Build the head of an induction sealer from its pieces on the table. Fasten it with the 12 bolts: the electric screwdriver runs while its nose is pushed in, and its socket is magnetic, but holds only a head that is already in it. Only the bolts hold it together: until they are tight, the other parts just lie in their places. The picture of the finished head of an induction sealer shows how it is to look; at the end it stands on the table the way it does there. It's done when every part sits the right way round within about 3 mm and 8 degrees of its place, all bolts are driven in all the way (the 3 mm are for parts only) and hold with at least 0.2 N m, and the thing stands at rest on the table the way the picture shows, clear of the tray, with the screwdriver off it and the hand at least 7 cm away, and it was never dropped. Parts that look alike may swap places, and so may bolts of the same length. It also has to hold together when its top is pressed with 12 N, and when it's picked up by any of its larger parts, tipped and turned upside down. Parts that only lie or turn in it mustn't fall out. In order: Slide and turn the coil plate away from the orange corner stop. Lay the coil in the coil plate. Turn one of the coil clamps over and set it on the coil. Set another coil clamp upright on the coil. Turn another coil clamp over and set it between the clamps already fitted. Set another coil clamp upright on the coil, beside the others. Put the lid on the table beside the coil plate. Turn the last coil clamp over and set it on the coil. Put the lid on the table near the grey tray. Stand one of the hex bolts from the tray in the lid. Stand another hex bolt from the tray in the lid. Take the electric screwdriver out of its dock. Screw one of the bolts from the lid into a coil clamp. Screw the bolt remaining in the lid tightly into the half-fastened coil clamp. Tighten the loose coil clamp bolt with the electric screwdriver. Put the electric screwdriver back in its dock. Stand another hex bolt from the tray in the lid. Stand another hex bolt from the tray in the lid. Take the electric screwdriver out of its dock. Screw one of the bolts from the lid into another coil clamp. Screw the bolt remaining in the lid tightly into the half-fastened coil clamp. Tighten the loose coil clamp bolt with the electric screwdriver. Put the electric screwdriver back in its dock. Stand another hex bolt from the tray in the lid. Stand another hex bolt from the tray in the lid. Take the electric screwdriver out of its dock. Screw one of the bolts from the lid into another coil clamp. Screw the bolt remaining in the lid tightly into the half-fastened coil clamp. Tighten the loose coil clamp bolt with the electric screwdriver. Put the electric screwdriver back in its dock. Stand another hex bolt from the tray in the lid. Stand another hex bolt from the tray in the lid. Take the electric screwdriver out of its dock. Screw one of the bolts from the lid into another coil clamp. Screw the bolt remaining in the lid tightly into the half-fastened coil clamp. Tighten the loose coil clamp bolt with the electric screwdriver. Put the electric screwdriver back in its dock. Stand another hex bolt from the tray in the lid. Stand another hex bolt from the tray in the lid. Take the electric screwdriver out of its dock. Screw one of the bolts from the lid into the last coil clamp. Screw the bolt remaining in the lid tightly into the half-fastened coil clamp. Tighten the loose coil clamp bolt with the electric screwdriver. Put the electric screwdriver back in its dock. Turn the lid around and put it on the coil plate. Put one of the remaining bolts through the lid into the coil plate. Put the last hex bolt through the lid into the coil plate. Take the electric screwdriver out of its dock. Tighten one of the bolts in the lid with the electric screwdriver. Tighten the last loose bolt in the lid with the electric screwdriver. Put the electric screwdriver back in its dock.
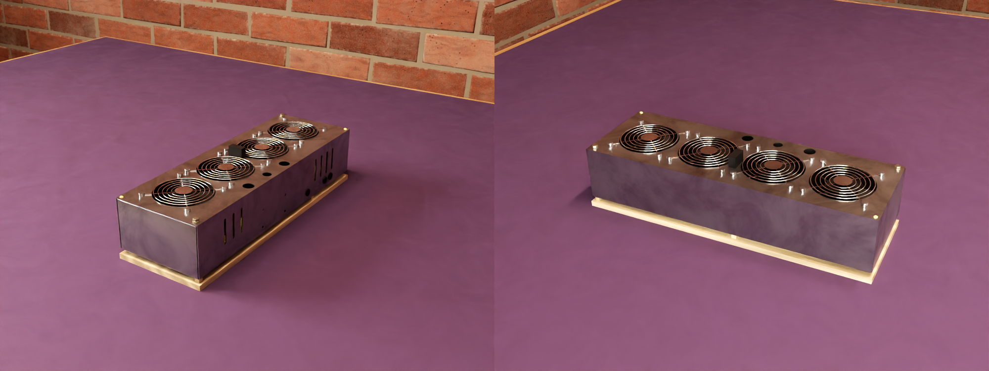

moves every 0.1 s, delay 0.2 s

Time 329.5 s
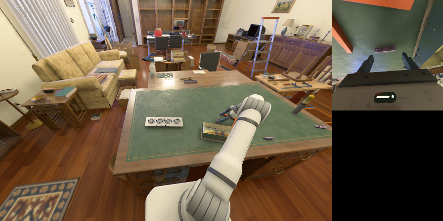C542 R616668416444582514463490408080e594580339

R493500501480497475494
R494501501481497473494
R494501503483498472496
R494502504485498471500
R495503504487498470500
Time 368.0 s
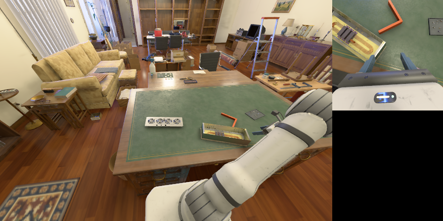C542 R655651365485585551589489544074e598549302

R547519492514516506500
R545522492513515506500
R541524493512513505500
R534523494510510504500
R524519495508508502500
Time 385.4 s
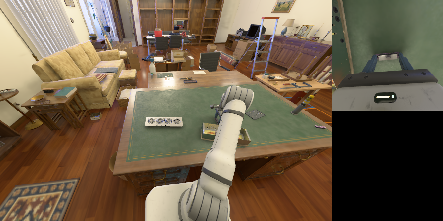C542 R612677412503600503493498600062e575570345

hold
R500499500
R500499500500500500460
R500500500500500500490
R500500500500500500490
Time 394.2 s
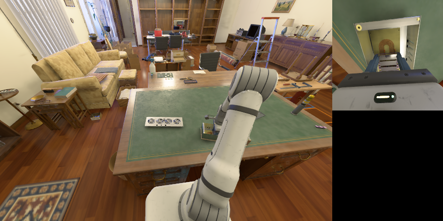C542 R591672374504600501518498598052e564542324

R500502500
R500502499
R500502499
R500500500
R500500500
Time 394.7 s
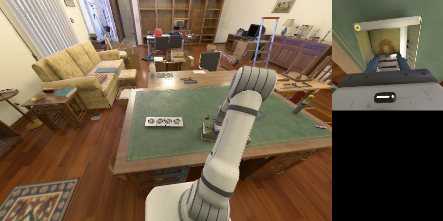C542 R591673374504600502518498598052e565543325

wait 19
R500501500
hold
hold
R500501499
hold
hold
hold
hold
hold
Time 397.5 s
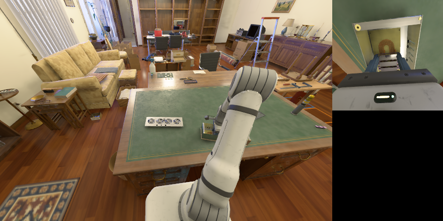C542 R591673373504600502518498598052e565543325

hold
hold
hold
hold
hold
hold
hold
hold
hold
hold
hold
hold
hold
hold
hold
hold
hold
R500500499
hold
R499501499
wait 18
R500500500500500500515
R500501500500500500507
hold
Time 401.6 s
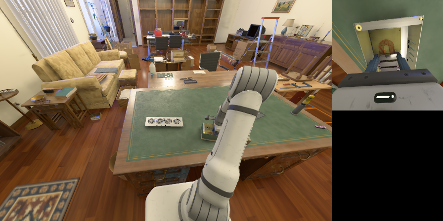C542 R590673373504600502518498598052e565543325

hold
R500500499500500500500
hold
hold
hold
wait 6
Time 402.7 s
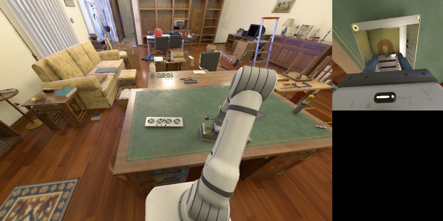C542 R591673373504600501518498598059e565543325

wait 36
R500499500
R500498500
R500497501
R500496501
R500495501
R500492501
R500487502
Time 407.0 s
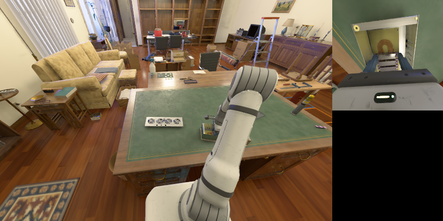C542 R590672373504600501518498598059e564542324

R501481502
R501477503
R498475504500499500500
R493478505500496500500
R486482507500492500500
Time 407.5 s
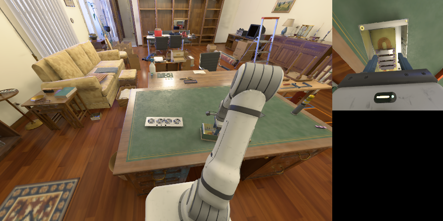C542 R591663375504600501518498598059e562539321

R477487511500487500500
R467492515500482500504
R459498516499477500500
R455500518499475501500
R453500519500474501500
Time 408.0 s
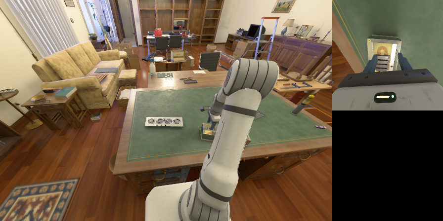C542 R577655381504600502489498599060e553535319

R452500519500474501497
R452501518500474500500
R452501518500474500500
R452501518500474501500
R452500519500474501500
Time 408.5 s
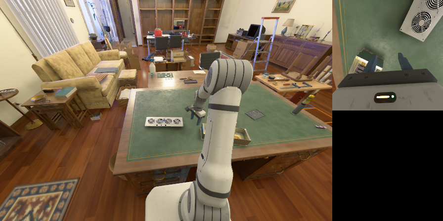C542 R555656390503600503447499585060e544537323

R452501518500474501500
R451501517500474501500
R452501517501474501500
R453501518501474501500
R453501517500475500500
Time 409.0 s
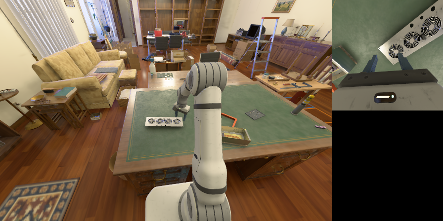C542 R527656402500600504411498545060e530542330

R455500516500476500500
R459499515500479501500
R467500512500483501500
R477500508500488500500
R486500504500493500500
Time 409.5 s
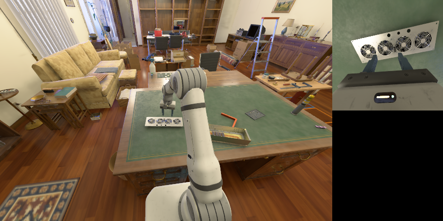C542 R506656411498600503400498508060e521547335

hold
R499500500
hold
R500500500
hold
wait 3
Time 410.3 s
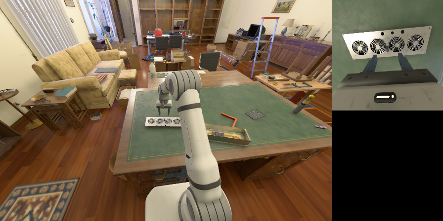C542 R501656413498600503400498499060e517550337

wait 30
R500500500501500500464
R500503500
R500508499500500500500
R500517498
R501526498
R501528498
R501524499
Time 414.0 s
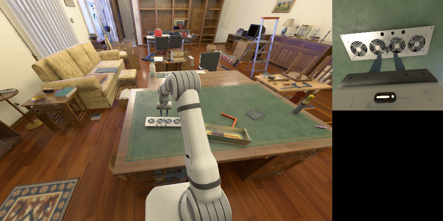C542 R501660412498600503400498499030e517551338

R501516500
R501509500500500499500
R500504500
hold
hold
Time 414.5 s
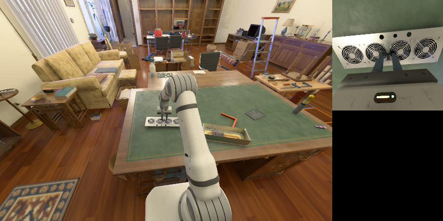C542 R501671412499600503400499499024e516556342

R500499500500500500476
hold
hold
hold
hold
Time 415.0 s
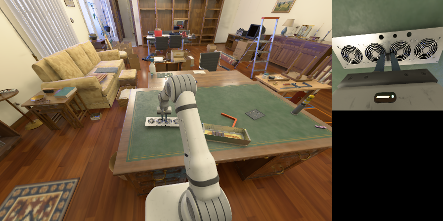C542 R501671412499600503400499499009e516556342

R501500500
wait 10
R501498500
R501495500
R504489500
R509482501500501500500
R517476501
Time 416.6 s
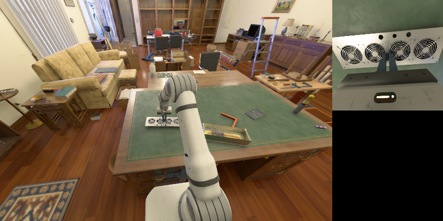C542 R501671412499600503400499499008e516556342

R527473501500502501500
R536474502500503501500
R544478501500503500500
R548482502500503500500
R551485502500503500500
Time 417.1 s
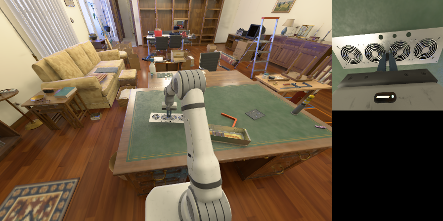C542 R513659413498600503400498502008e523549338

R552489502500503500500
R552493502500504499500
R552495501500504499500
R553498501500503500500
R552500502500503500500
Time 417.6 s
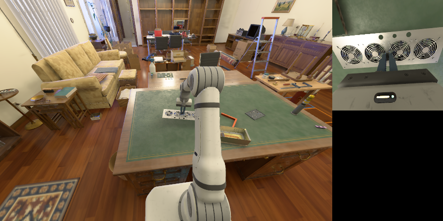C542 R543653414499600504400499509008e539546336

R551503502500504500500
R550507502500504500500
R551512501500503500500
R549516502500503500500
R545520501500503500500
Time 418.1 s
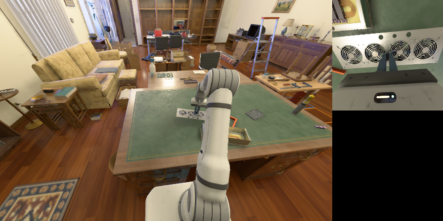C542 R571655415498600504401498515008e552551338

R539522501
R530522501500502499500
R520519500
R510514500500501500500
R504509499
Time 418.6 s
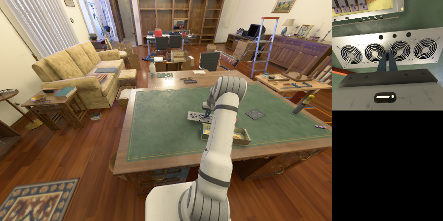C542 R592667416499600504402498519008e563560343

R501505500
R500503500500500500518
R500501500
R500500499
hold
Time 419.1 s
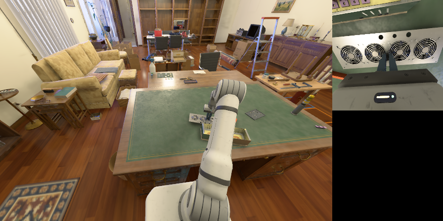C542 R594671416499600504402498520008e564562344

hold
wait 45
R500499500
R500496500
R500490498
R499483495
